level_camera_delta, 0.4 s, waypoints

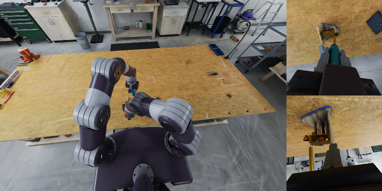R -145 780 421, -23 64 73, -95 0 -30, 0. L -83 662 463, 0 100 0, 97 0 -26, 29. Base. Camera 913, 0 84 54, 100 0 0

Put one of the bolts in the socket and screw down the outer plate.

R500500500500500500500 L500502500500500500471 B500500500
